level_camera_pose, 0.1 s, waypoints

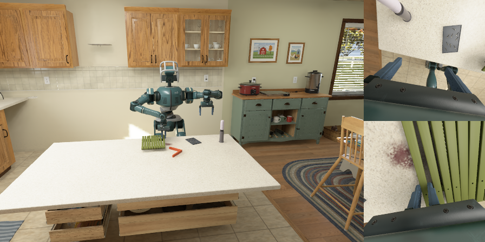R -171 765 2025, 0 100 0, -100 0 -9, 17. L 238 559 2118, 0 100 1, -99 0 -17, 110. Base. Camera 1568, 0 29 96, 100 0 0
R457691756500600500400500491017 L559640780500600501401500483110 B500500500

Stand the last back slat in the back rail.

R457692756501600501400501490032
